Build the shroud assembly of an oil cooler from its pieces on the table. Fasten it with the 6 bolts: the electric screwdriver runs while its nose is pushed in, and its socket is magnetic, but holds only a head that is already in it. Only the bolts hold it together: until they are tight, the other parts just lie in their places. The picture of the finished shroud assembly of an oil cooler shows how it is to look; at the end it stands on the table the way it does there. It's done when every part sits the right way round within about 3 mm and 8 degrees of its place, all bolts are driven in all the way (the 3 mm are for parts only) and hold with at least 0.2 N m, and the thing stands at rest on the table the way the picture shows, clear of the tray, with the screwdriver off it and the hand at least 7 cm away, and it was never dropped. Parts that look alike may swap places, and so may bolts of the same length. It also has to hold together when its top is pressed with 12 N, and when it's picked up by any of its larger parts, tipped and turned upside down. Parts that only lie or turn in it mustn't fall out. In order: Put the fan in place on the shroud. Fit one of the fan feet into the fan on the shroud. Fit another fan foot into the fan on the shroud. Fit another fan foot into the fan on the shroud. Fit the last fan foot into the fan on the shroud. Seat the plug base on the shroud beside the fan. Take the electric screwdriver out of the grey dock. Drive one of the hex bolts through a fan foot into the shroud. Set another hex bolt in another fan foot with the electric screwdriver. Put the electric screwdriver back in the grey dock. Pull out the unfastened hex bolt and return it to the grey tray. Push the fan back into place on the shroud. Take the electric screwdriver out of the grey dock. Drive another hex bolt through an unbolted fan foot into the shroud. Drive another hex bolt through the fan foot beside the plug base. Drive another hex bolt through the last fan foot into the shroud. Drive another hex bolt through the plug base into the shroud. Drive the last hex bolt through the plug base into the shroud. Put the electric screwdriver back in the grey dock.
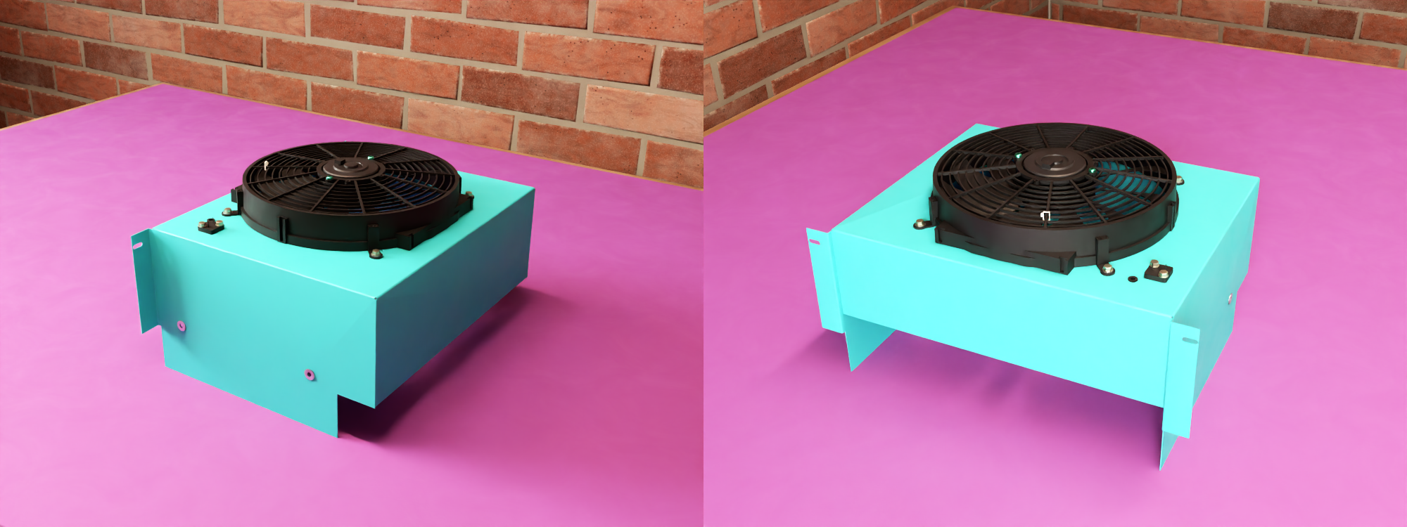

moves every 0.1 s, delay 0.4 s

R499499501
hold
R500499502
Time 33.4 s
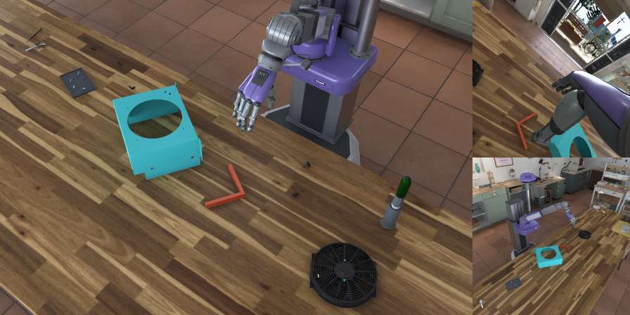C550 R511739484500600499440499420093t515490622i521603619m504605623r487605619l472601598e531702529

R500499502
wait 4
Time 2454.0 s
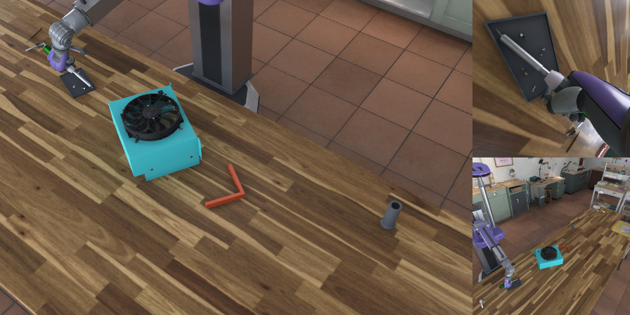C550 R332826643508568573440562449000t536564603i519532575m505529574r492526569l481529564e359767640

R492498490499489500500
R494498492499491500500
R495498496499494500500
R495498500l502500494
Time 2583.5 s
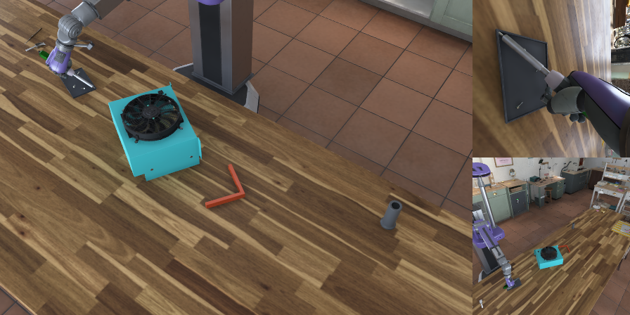C550 R327827631472585545464534413000t536564603i519532574m505529574r491526568l480528564e365767651

hold
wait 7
Rl502501492
hold
hold
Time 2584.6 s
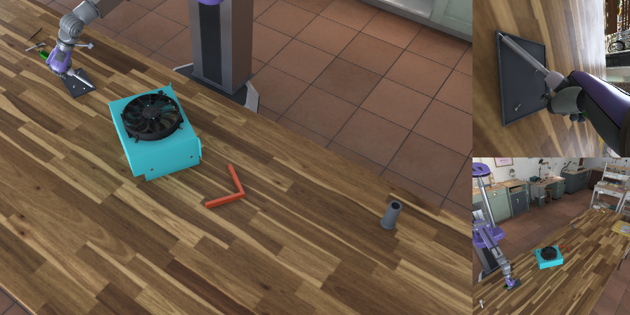C550 R326827631470586542465531412000t536564603i519532574m505529574r491526568l480528564e365768653

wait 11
R500497501
hold
R499496501
R499495501
R498493501
R498491501
R498492501
R499495501
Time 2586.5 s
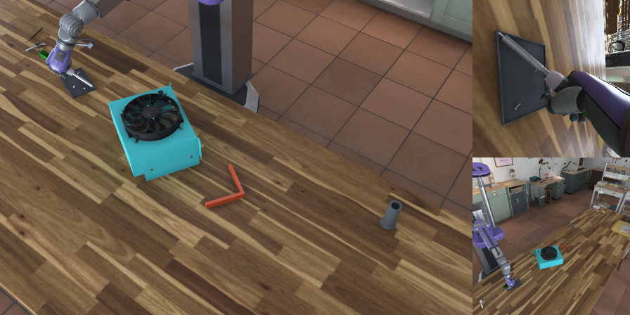C550 R326826631470586542465531412000t536564603i519532574m505529574r491526568l480528564e365767653

R500497501
Rl502502492
hold
hold
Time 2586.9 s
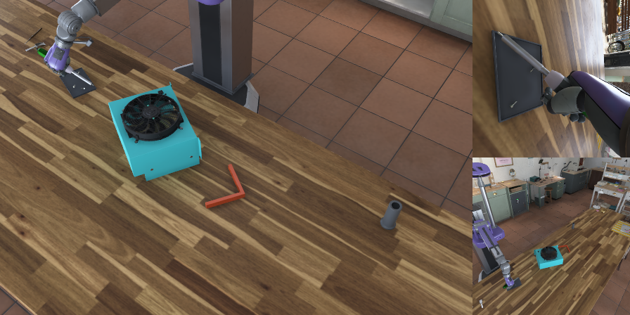C550 R325824631470586542465531411000t536564603i519532574m505529574r491526568l480528564e364765653

hold
hold
hold
hold
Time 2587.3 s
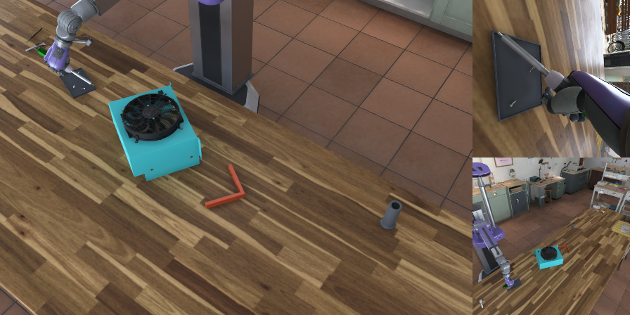C550 R325824631470586542465531412000t536564603i519532574m505529574r491526568l480529564e364765653

Rl502501491
hold
hold
hold
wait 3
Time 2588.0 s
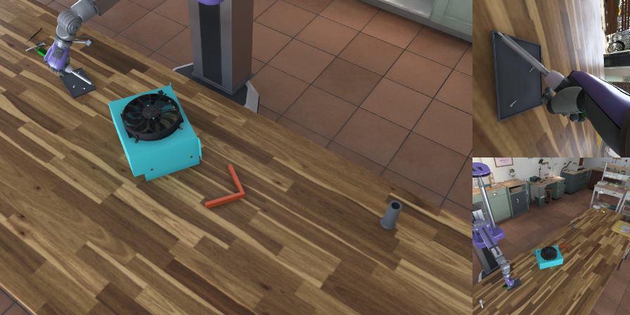C550 R325824631470586542465531412000t536564603i519532574m505529574r491526568l480529564e364765653

hold
hold
hold
hold
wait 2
